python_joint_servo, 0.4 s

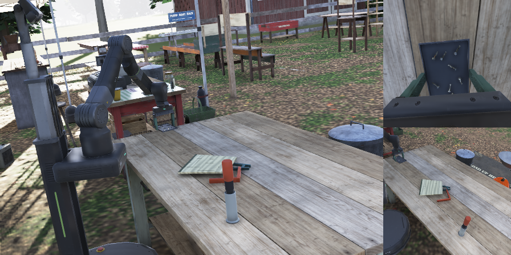R joints -66 55 77 0 47 129, 347 483 93, 0 0 -100, -89 -46 0, 96. Torso joints 491. Base. Camera 572 -1910 740, -3 96 -27, 99 0 -11
arm.servo_j([-1.149, 0.963, 1.352, -0.003, 0.826, 2.246])
arm.gripper.move(0.096)
torso.move(0.491)
base.move(0.000, 0.000, 0.000)

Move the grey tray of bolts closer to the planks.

arm.servo_j([-1.148, 0.955, 1.357, -0.003, 0.827, 2.244])
arm.gripper.move(0.090)
base.move(0.019, -0.047, 0.000)
